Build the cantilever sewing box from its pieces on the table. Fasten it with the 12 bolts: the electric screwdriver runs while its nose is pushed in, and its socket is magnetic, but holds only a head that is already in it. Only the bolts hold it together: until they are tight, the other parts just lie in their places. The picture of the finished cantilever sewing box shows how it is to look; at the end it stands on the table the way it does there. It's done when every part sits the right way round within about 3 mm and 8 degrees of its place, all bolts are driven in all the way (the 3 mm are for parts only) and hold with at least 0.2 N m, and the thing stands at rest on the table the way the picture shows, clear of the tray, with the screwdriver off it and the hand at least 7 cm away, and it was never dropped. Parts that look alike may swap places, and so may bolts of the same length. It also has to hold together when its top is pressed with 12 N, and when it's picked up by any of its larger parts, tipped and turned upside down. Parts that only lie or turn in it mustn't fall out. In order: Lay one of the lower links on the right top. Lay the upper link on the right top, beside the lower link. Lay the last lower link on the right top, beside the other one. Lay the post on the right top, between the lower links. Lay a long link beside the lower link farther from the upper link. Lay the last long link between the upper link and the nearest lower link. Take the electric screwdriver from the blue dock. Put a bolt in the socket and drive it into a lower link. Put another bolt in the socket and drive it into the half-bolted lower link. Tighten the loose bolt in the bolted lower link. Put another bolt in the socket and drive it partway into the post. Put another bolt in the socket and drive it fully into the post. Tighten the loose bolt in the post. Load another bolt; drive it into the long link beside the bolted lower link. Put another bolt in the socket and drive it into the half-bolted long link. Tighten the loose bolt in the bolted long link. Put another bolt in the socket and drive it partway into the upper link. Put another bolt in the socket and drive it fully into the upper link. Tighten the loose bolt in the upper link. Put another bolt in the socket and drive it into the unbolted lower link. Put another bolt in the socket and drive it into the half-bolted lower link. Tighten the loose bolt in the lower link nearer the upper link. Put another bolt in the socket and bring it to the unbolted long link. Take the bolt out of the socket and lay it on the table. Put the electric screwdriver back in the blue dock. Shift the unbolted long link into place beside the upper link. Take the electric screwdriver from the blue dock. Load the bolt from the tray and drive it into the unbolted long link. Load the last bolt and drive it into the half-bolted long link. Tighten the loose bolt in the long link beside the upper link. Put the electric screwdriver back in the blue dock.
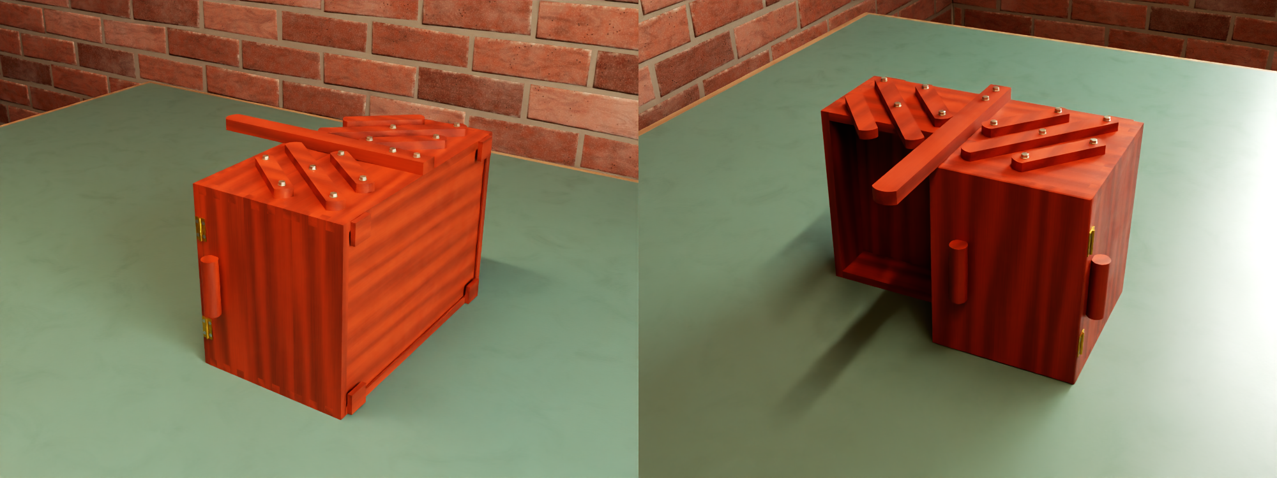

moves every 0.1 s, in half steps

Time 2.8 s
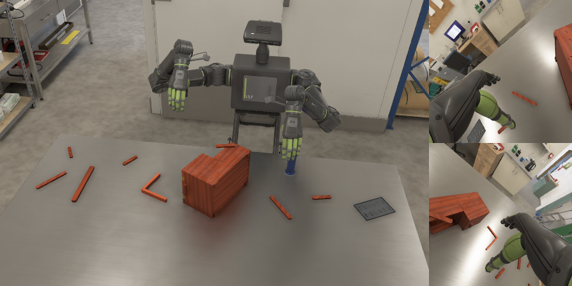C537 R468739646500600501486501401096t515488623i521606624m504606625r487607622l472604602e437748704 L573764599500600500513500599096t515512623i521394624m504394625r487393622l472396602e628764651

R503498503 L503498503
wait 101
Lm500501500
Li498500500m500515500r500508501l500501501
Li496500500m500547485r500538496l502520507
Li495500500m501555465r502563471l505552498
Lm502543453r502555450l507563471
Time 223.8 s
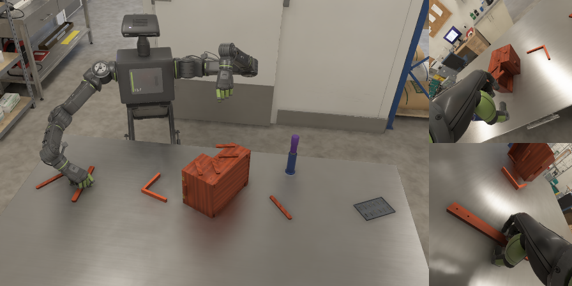C537 R353835615500600500599500488021t517521606i517571607m506544574r490541566l479539559e316790687 L508754675500600500511500599019t517477607i517429608m507456574r490460566l478461559e545751750

R498502501
R498502501i500501500
R498498501
Ri499501501
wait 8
Ri499501501
R500502503
hold
Rt500503500i500498501
Rt500502500i500499500
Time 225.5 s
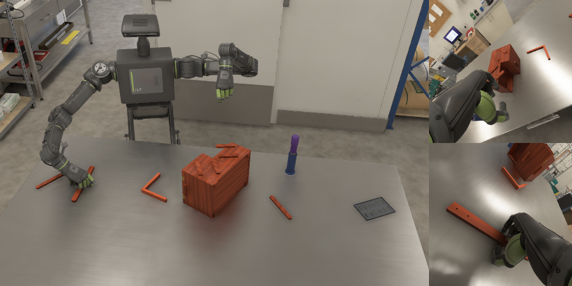C537 R353835615500600500599500488021t517522606i517571607m506544574r490541566l479539559e316790687 L508754675500600500511500599019t517477607i517429608m507456574r490460566l478461559e545751750

Rt500505499i501495499m500500498r500500498l500501499
Rt500508498i501492497m500500497r500500497l500500497
Rt501509498i502491497m500500497
Rm500500497r500500497l500500497
R500500500t501505499i501496499m500500497r500500497l501501497
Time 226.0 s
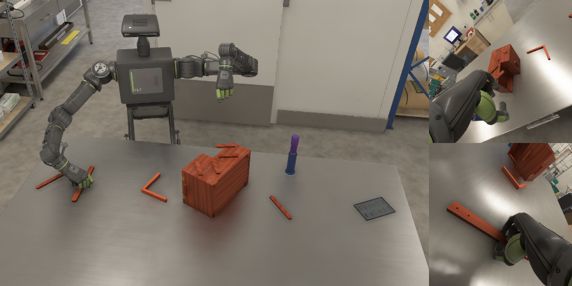C537 R353835615500600500599500488008t517530605i518564605m506544571r490541563l479539556e316791687 L508754675500600500511500599019t517477607i517429608m507456574r490460566l478461559e545751750

Ri500496499m500500497
R498502501t500506499i500494499m500500497r500500497l500501498
Rt501507498i501493499m500500497l500500498
Rm500500497r500501497l500500498
R500504500m500500497r500501497l500501498
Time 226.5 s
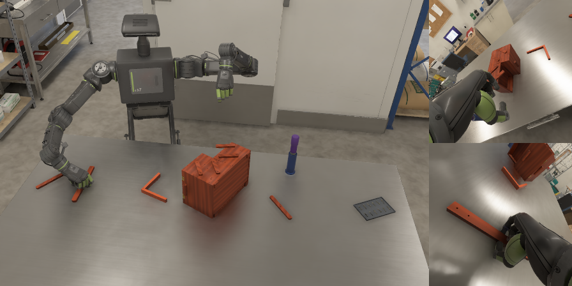C537 R353835615500600500599500488007t517531605i518563606m506544566r490541559l479540553e316791687 L508754675500600500511500599019t517477607i517429608m507456574r490460566l478461559e545751750

Ri501493498
R500504503t500507497i501492497m500501498r500501498
Rt500508497l499501499
Rm500501499r500501499
R500502503r500501499
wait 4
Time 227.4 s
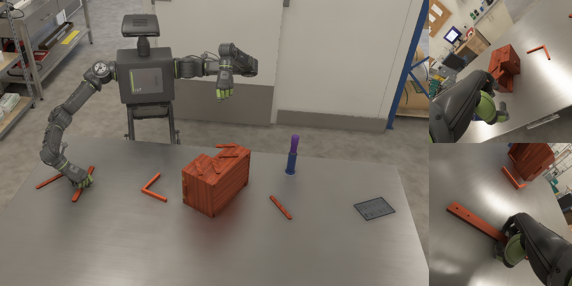C537 R353835615500600500599500488008t518531606i518563607m506545563r490543556l478542550e316791687 L508754675500600500511500599019t517477607i517429608m507456574r490460566l478461559e545751750

Re530536501
hold
hold
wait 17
R500500503
R500496503i501491496
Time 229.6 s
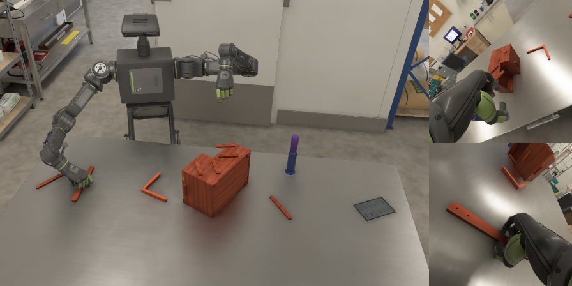C537 R353835615500600500599500488008t517531606i518563607m506545563r490543556l478542550e320795687 L508754675500600500511500599019t517477607i517429608m507456574r490460566l478461559e545751750

R498490501
R498480501500502500500
R500458500
R501434502
R500416503
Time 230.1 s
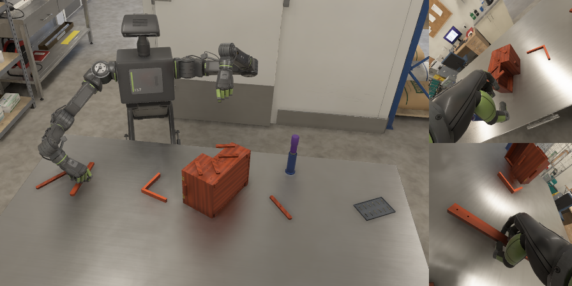C537 R353827615500600500599500487008t517531606i518563607m506545563r490543556l478542550e319792686 L508754675500600500511500599019t517477607i517429608m507456574r490460566l478461559e545751750

R497412503
R498418501
R501430502t500507497
R501446502
R501462502
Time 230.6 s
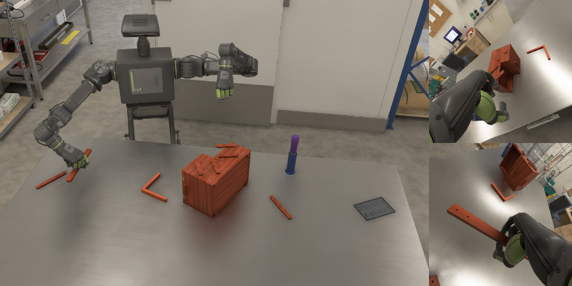C537 R353806615500600500599500487008t517531606i518563607m506545563r490543556l478542550e318785683 L508754675500600500511500599019t517477607i517429608m507456574r490460566l478461559e545751750

R501480502
R498492501
hold
R498498501
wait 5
B500503498
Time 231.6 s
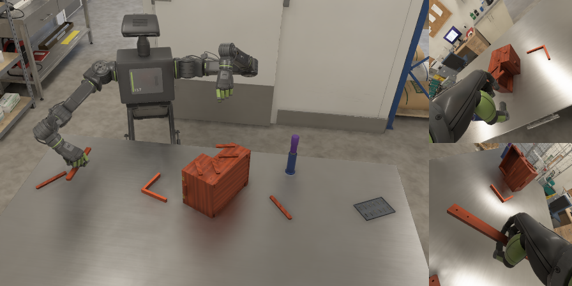C537 R353805615500600500599500487008t517531606i518563607m506545563r490543556l478542550e318783682 L508754675500600500511500599019t517477607i517429608m507456574r490460566l478461559e545751750

B499510495
B498517491
B497524487
B497530483
B496536480
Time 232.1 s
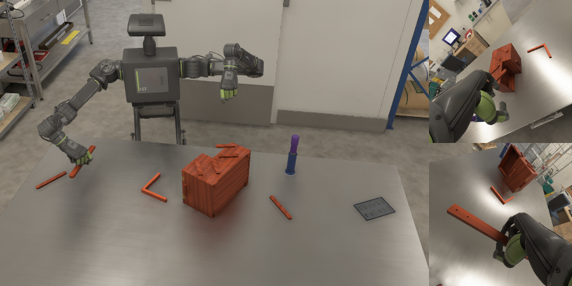C537 R357805620500600500599500483008t517531606i518563607m506545563r490543556l478542550e325784688 L514754674500600500515500599019t517477607i517429608m507456574r490460566l478461559e554751748

B496542477
B495548474
B495553472
B495557470
B495561467
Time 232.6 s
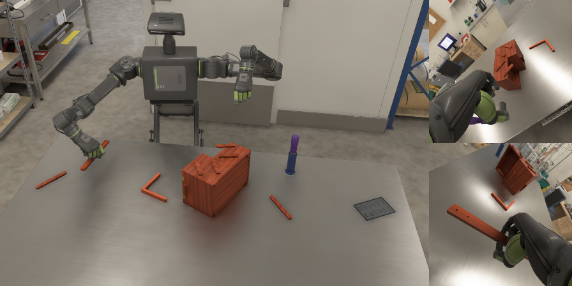C537 R369805631500600500596500473008t517531606i518563607m506545563r490543556l478542550e344783703 L530754670500600500524500597019t517477607i517429608m507456574r490460566l478461559e577751739

B494564465
B494567464
B494568463
B494568463
B494569462
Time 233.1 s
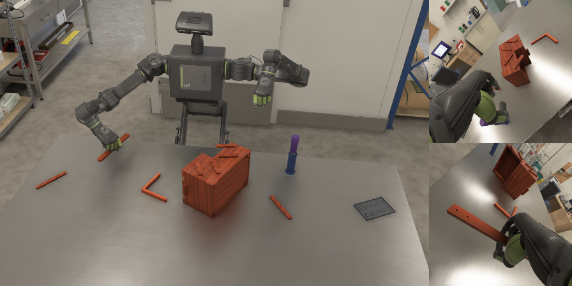C537 R387805646500600500592500460008t517531606i518563607m506545563r490543556l478542550e372783720 L552754662500600500537500593019t517477607i517429608m507456574r490460566l478461559e608751724

B495568463
B495567463
B494567464
B494564465
B495560468
